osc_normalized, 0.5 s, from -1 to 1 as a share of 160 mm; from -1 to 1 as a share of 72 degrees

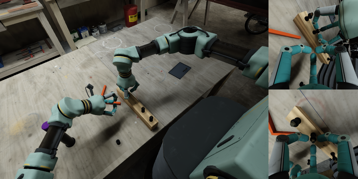R 529 31 83, 0 0 -100, -95 -32 0, 26, tips 0 -21 133, 18 10 132, -18 10 132. L 507 124 112, 4 -79 -61, 2 -61 79, 12, tips 0 14 133, 12 -7 132, -12 -7 132. Base. Camera 151 245 661, 51 -35 -78, -61 -79 -5

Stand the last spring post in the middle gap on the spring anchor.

[-0.016, -0.439, 0.193, -0.001, -0.001, -0.144, 0.61, 0.000, 0.000, 0.000, 0.006, 0.006, 0.000, -0.005, 0.006, 0.000, -0.003, 0.135, 0.130, 0.026, 0.000, -0.018, 0.83, 0.000, 0.000, 0.000, 0.000, 0.000, 0.000, 0.000, 0.000, 0.000, 0.000, 0.000, 0.000]
